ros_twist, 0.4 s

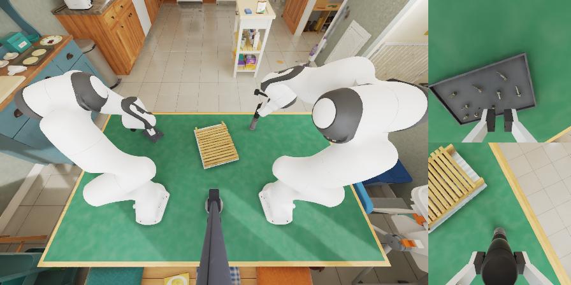R 555 -295 981, 20 43 -88, 90 -43 0, 37. L 519 469 801, 1 1 -100, 82 57 1, 11. Head 0 60. Camera -93 0 1656, 50 0 -87, 0 -100 0

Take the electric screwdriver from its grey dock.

right_twist: {linear: {x: 0.000, y: -0.001, z: 0.072}, angular: {x: 0.00, y: 0.00, z: 0.00}}
right_gripper: {position: 0.026}
left_twist: {linear: {x: 0.000, y: 0.000, z: 0.000}, angular: {x: 0.00, y: 0.00, z: 0.00}}
left_gripper: {position: 0.011}
head: {pan: 0.00, tilt: 0.00}
